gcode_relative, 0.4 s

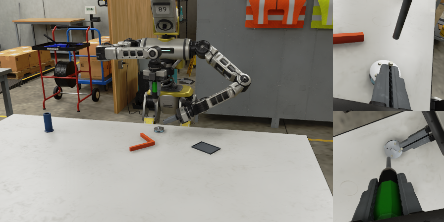R 387 15 213, 1 0 -100, 9 100 0, 27. L 377 65 53, 24 -89 -39, -97 -26 0, 2. Base. Camera 2005 431 697, -92 -20 -33, -21 98 -1

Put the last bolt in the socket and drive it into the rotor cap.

T1 G91 G1 X-1.9 Y10.3 Z-5.4 A0.0 B0.0 C0.0 S0.2
T2 G91 G1 X4.8 Y-19.8 Z-1.4 A-0.1 B-0.4 C0.0 S2.8
